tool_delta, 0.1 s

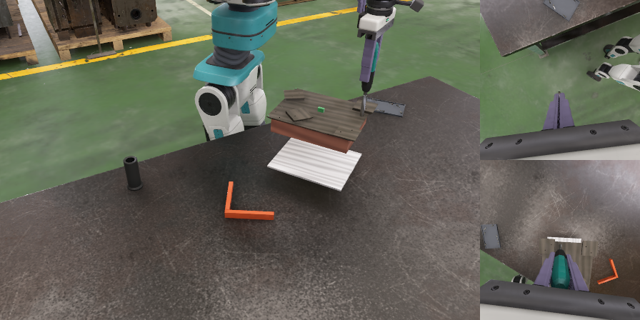R 343 489 1053, 1 100 0, -57 0 -82, 27. L 506 540 1798, 0 100 1, -96 0 -28, 2. Base. Camera 802, 0 59 81, 100 0 0

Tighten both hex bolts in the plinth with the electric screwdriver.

R500498500499499549473 L500500500500500500498 B500500500
